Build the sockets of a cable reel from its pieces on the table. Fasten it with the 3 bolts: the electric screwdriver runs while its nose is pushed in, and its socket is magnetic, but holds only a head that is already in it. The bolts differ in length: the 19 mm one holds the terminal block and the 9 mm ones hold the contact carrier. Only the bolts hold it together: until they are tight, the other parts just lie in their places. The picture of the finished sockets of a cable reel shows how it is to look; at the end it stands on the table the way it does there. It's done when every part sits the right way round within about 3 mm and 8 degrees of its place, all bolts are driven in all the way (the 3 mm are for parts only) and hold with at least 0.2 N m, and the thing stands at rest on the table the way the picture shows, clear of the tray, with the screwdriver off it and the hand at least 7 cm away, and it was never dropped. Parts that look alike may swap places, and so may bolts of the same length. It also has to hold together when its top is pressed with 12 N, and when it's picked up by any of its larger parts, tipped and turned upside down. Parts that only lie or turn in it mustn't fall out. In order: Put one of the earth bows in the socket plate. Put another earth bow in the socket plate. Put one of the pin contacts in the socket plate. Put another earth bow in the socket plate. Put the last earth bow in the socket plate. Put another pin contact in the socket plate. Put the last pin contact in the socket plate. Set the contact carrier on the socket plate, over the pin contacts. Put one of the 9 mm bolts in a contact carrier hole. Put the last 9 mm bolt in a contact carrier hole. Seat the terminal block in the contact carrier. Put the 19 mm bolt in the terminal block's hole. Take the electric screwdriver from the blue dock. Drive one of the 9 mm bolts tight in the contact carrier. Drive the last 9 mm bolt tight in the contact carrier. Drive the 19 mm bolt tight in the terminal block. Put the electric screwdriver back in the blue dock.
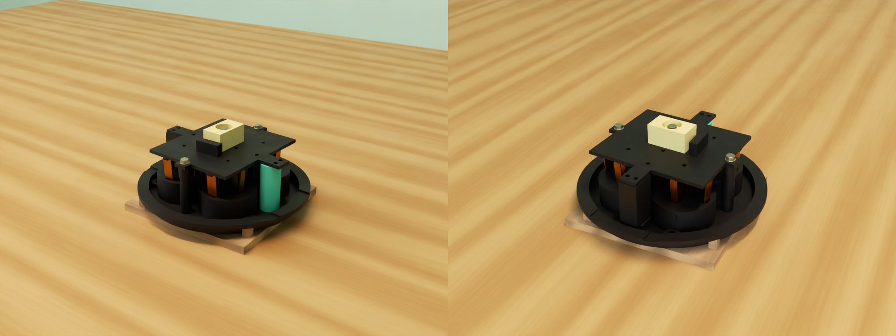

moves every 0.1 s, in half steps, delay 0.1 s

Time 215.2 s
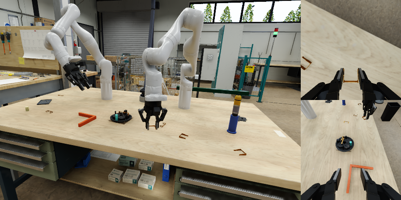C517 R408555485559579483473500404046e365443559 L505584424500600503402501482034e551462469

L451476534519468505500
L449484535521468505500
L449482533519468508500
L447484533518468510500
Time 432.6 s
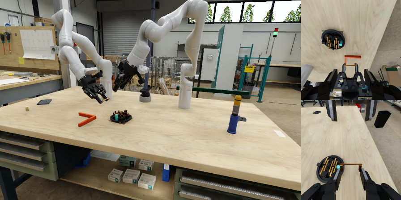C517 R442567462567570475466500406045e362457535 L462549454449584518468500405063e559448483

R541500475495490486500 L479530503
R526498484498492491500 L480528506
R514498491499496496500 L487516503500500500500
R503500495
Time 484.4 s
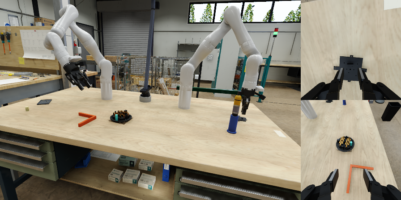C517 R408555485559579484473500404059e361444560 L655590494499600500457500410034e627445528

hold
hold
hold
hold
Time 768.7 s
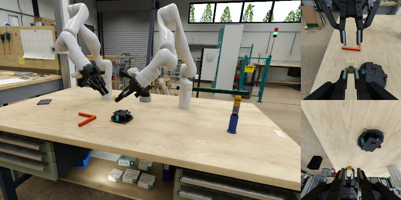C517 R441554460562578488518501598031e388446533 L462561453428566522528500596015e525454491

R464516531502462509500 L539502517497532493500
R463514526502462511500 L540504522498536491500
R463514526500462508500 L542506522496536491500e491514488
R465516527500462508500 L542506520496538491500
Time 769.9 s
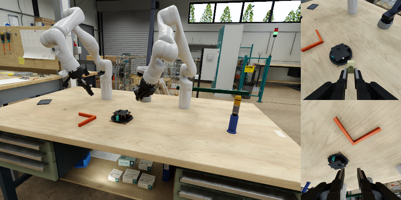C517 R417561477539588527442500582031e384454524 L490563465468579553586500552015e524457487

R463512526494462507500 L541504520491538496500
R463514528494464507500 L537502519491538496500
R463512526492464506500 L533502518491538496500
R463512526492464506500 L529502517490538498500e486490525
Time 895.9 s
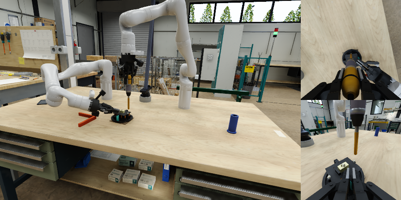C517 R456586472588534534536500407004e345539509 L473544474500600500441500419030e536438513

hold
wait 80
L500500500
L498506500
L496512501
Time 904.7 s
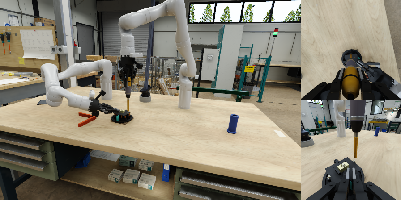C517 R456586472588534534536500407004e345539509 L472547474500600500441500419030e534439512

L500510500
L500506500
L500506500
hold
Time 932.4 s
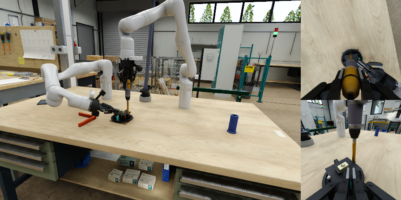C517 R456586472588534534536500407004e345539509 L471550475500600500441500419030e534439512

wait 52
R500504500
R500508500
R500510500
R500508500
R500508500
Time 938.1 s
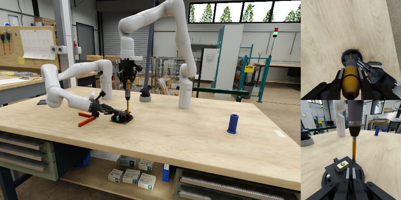C517 R456587472588534534536500407004e345540509 L471550475500600500441500419030e534439512

R500508500
R500510500
hold
hold
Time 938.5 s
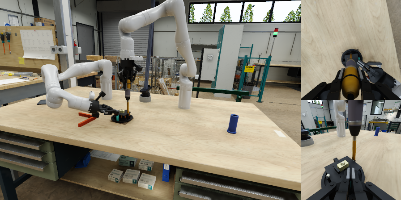C517 R456587472588534534536500407002e345541509 L471550475500600500441500419030e534439512

hold
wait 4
Re506478493
hold
hold
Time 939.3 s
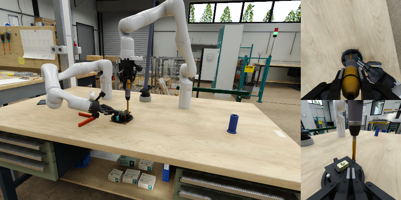C517 R456587472588533534536500407002e345539509 L471550475500600500441500419030e534439512

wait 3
L500504500
L500508500
L500510500
L500510500
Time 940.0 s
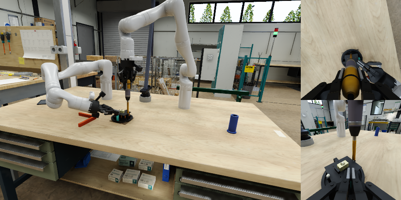C517 R456587472588534534536500407002e346538508 L471551475500600500441500419030e533439512

L500510500
hold
L500510500
hold
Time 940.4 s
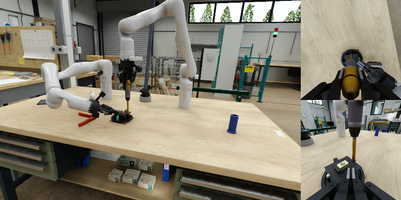C517 R456587472588534534536500407002e346538508 L471551475500600500441500419030e533439511

L500510500
hold
L500510500
hold
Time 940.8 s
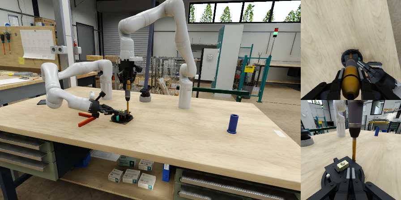C517 R456587472588534534536500407002e345538508 L471551475500600500442500419030e533439511

L500510500
hold
L500512500
hold
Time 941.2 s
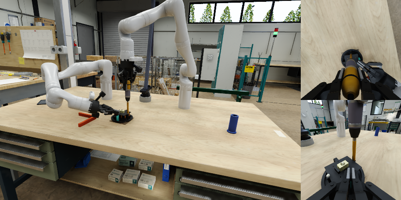C517 R456587472588534534536500407002e345538508 L471552475500600500442500419030e533439511

hold
hold
hold
hold
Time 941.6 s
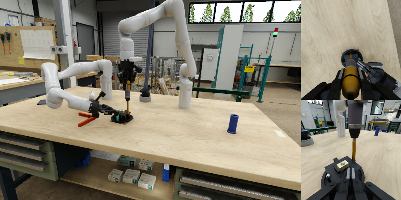C517 R456587472588534534536500407002e345538508 L471552475500600500442500419030e533439511

L502512500
hold
hold
L500510500
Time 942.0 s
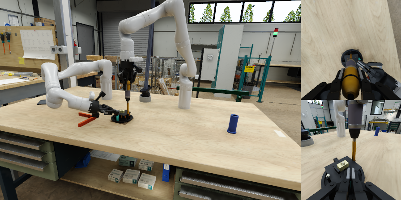C517 R456587472588534534536500407002e345538508 L471552475500600500441500419030e533439511

hold
L500512500
hold
hold
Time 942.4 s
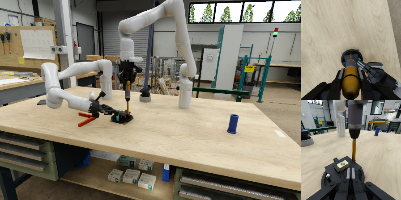C517 R456587472588534534536500407002e345538508 L471552475500600500442500419030e533439511

hold
hold
hold
hold
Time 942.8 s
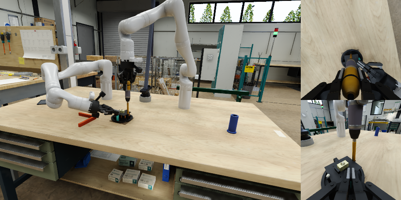C517 R456587472588534534536500407002e345538508 L471552475500600500442500419030e533439511

hold
hold
hold
hold
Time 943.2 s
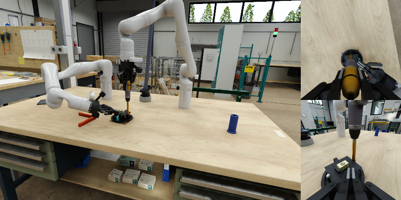C517 R456587472588534534536500407002e345538508 L471552475500600500442500419030e533439511

hold
hold
Le520508459
hold
hold
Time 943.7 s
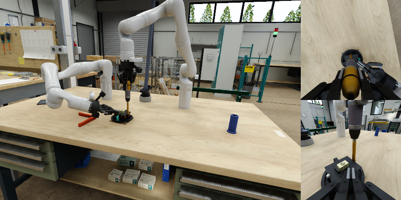C517 R456587472588534534536500407002e345538508 L471552475501600500442500419030e534440509

hold
hold
L500510502
hold
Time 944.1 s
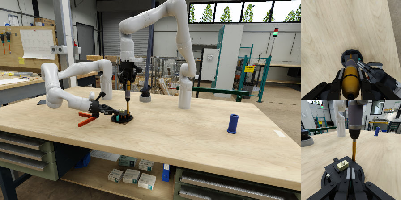C517 R456587472588534534536500407002e345538508 L471552475500600500442500419030e536440506

hold
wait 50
L500504500
L502496500
L502486500
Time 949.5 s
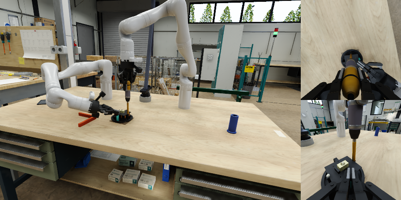C517 R456587472588534534536500407002e346538508 L471552475500600500442500419030e536440507

L500476500
L491464504
L474456512
L458468523
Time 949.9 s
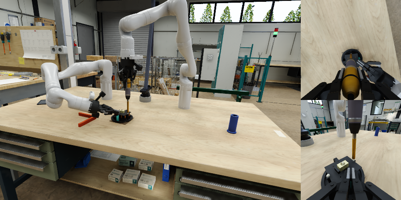C517 R456587472588534534536500407002e345538508 L471548475500600500442500419030e537439507

L439482531
L435494532
L442500527
L459500519
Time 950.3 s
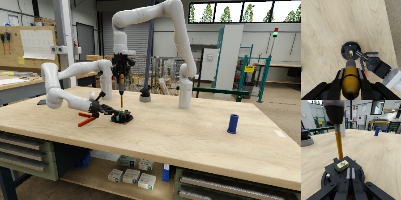C517 R456587472588534534536500407002e346538508 L460544481501600500441501419030e530442508

L474500512
L486498507
hold
hold
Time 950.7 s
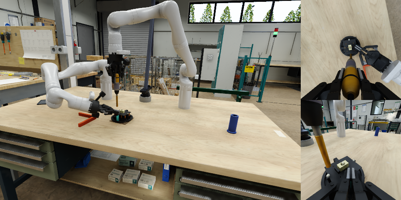C517 R456587472588534534536500407002e345538508 L454544484500600500442500419030e526444508

hold
hold
hold
L500498500
hold
hold
hold
R500508502
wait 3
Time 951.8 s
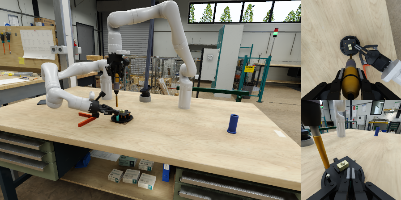C517 R456587472588534534536500407002e345538508 L453544484500600500441500419030e525444508

hold
hold
hold
hold
hold
hold
hold
hold
hold
R500510502
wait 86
L498504500
L496510499
L496518499
L494520499
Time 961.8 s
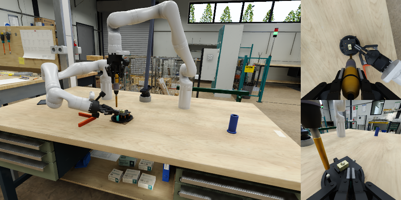C517 R456587472588534534536500407002e345538508 L453545484500600500442500419030e525444508

L496518499
L498514500
L500510500
L502508500
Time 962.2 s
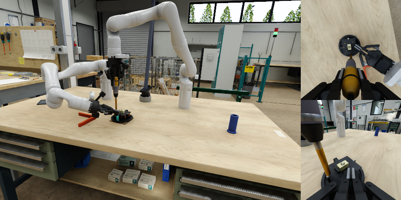C517 R456587472588534534536500407002e345538508 L452549484500600500441500419030e524445507

L502506500
hold
L502504500
L501504502
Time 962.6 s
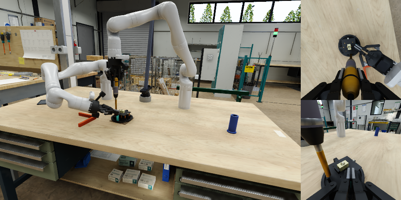C517 R456587472588534534536500407002e345538508 L452550484500600500441500419030e524445507

L501504504
L501504506
L501504506
L501504506
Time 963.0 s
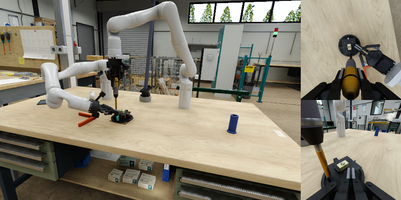C517 R456587472588534534536500407002e345538508 L452550485500600500442500419030e524445508

hold
hold
hold
L500500500
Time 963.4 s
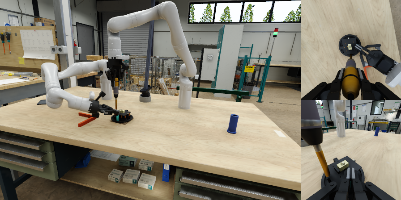C517 R456587472588534534536500407002e345538508 L453550485500600500442500419030e524445508

hold
hold
L500500500
hold
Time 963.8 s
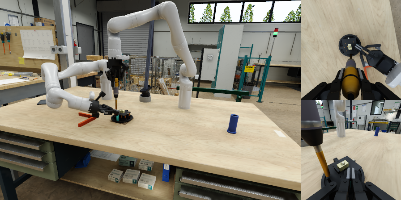C517 R456587472588534534536500407002e345538508 L453550485500600500441500419030e524445508

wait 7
L498500501
hold
hold
hold
hold
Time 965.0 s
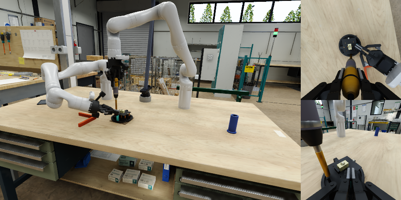C517 R456587472588534534536500407002e345538508 L452550485501600500442500419030e523445508

L500500500
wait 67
L500492500
L502484500
L505472497
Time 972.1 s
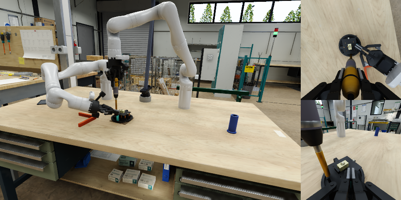C517 R456587472588533534536500407002e345538508 L452550485500600500441500419030e523445508

L503462495
R498510500 L506472491
L508486494
L503490497
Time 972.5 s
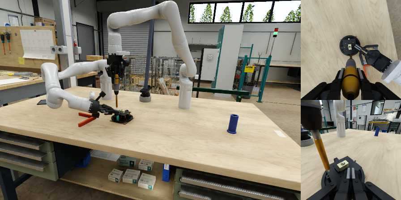C517 R456587472588533534536500407002e345538508 L454545484500600500441501419030e525444508

R498508500 L500494498
hold
hold
hold
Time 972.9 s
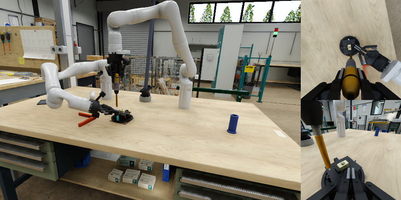C517 R456587472588533534536500407002e346538508 L454544484500600500442500419030e526444508

hold
hold
hold
hold
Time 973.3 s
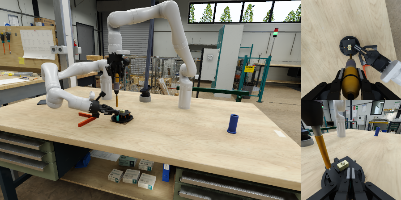C517 R456587472588533534536500407002e346538508 L454544484500600500442500419030e526444508

hold
hold
hold
hold
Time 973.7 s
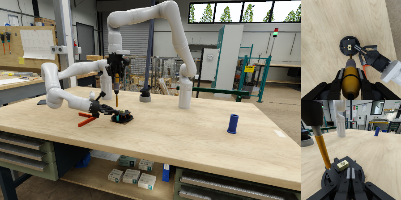C517 R456587472588534534536500407002e346538508 L454544484500600500441500419030e526444508

hold
hold
hold
hold
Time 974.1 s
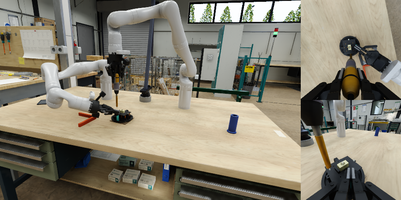C517 R456587472588534534536500407002e346538508 L454544484500600500441500419030e526444508

hold
hold
hold
hold
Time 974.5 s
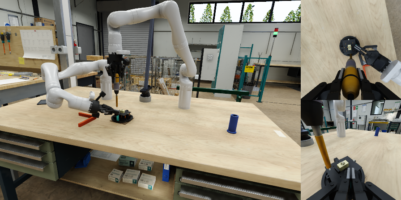C517 R456587472588534534536500407002e345538508 L454544484500600500442500419030e526444508

hold
hold
hold
hold
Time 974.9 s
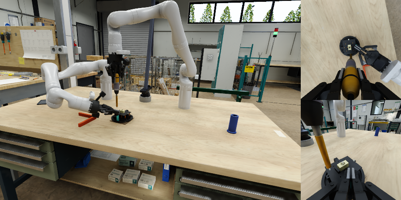C517 R456587472588534534536500407002e345538508 L454544484500600500441500419030e526444508

hold
hold
hold
hold
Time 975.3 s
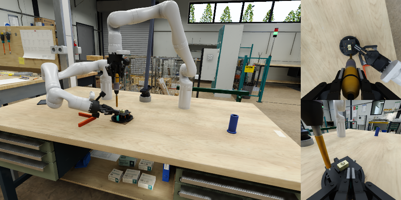C517 R456587472588534534536500407002e345538508 L454544484500600500441500419030e526444508

hold
hold
hold
hold
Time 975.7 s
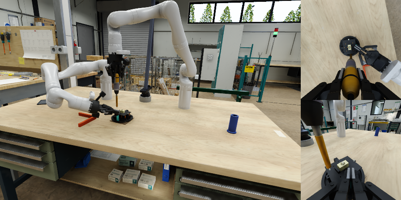C517 R456587472588534534536500407002e345538508 L454544484500600500441500419030e526444508

hold
hold
hold
hold
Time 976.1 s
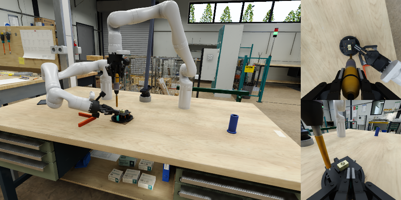C517 R456587472588534534536500407002e345538508 L454544484500600500441500419030e526444508

hold
hold
hold
hold
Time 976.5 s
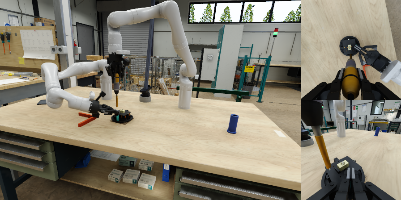C517 R456587472588534534536500407002e345538508 L454544484500600500441500419030e526444508

hold
hold
hold
hold
